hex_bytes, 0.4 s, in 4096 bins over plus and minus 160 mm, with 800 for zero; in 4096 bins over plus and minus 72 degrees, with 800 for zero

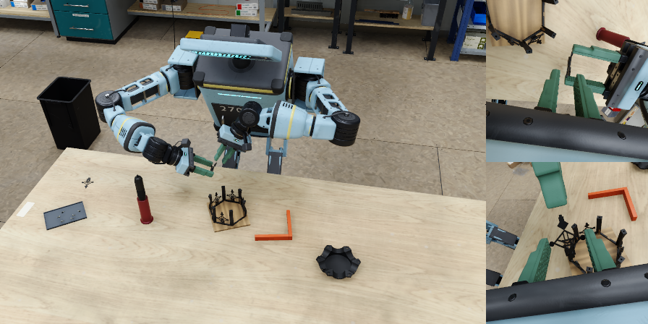R -153 1148 1362, 85 52 10, 12 0 -99, 47. L -109 1105 1366, -52 85 -6, -84 -53 -10, 20. Base. Camera 2098, -2 64 77, 100 3 0

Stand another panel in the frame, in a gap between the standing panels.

8008008008008008009CF7FD80C856800800800D08800800800
